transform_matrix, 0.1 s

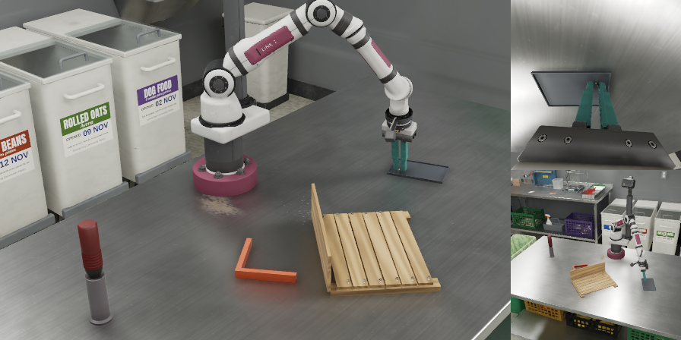R 327 337 21, -5 20 -98, -98 -21 0, 10. Camera 1293 -1259 952, -61 65 -45, 74 67 -3
matrix: 0.205 -0.978 -0.045 0.327 -0.957 -0.210 0.200 0.337 -0.205 0.002 -0.979 0.021; gripper: 0.010

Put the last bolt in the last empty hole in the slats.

matrix: 0.279 -0.958 -0.061 0.327 -0.938 -0.286 0.196 0.336 -0.205 0.002 -0.979 0.021
